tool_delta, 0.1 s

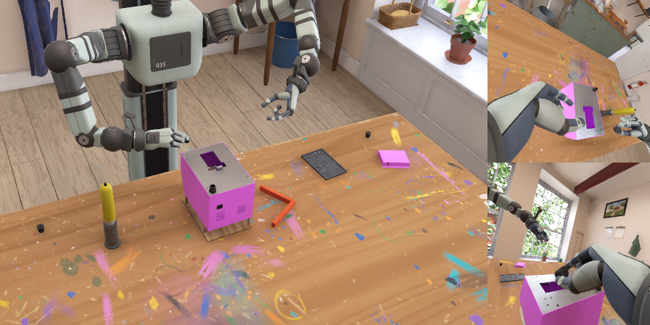R -113 966 1279, 71 54 45, 70 -60 -39, 6, tips 13 27 104, 13 54 105, 6 37 56, -8 35 50. L 132 897 1352, -91 24 -33, -40 -59 70, 18, tips 13 -18 105, 13 -60 105, 5 -36 62, -9 -34 55. Base. Camera 1218, 4 63 78, 100 -7 0

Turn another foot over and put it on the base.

R513542522478516502494t500506499i501494498m500500501r500500500 L499497538498513492501t500500500i500500500m500500500r500500500 B500500500
